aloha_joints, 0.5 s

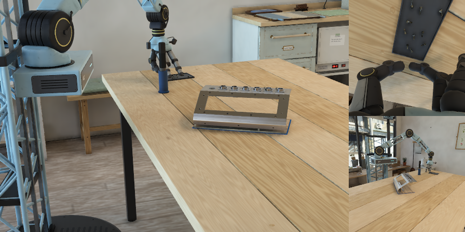R joints -64 55 -2 79 2 47 118, 427 702 34, 0 -1 -100, 54 -84 1, 9, tips 0 -18 158, 30 125 157, 0 15 160, -30 123 159. Torso joints 465. Camera 409 -1680 579, 3 95 -31, 100 -4 -3
[-1.117, 0.953, -0.042, 1.382, 0.041, 0.812, 2.068, 0.06, 0.000, -0.018, 0.158, 0.030, 0.125, 0.157, 0.000, 0.015, 0.160, -0.030, 0.123, 0.159, 0.465]

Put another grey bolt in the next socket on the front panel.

[-1.119, 0.947, -0.043, 1.394, 0.041, 0.805, 2.070, 0.06, 0.000, -0.017, 0.158, 0.030, 0.124, 0.157, 0.000, 0.014, 0.160, -0.030, 0.125, 0.156, 0.465]
